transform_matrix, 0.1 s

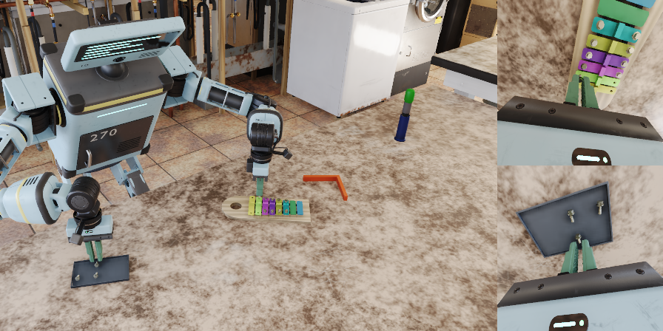R 496 -260 29, 0 0 -100, -47 -88 0, 10. L 543 282 51, 0 0 -100, 75 -66 0, 7. Base. Camera 1482 -535 915, -66 54 -53, 62 78 3
right matrix: 0.884 -0.468 -0.004 0.496 -0.468 -0.884 0.001 -0.260 -0.004 0.001 -1.000 0.029; gripper: 0.010
left matrix: 0.661 0.750 0.001 0.543 0.750 -0.661 -0.005 0.282 -0.003 0.004 -1.000 0.051; gripper: 0.007
base: 0.000 0.000 0.000

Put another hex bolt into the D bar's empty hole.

right matrix: 0.888 -0.460 -0.004 0.496 -0.460 -0.888 0.001 -0.260 -0.004 0.001 -1.000 0.026
left matrix: 0.661 0.750 0.001 0.543 0.750 -0.661 -0.005 0.280 -0.003 0.004 -1.000 0.047; gripper: 0.000
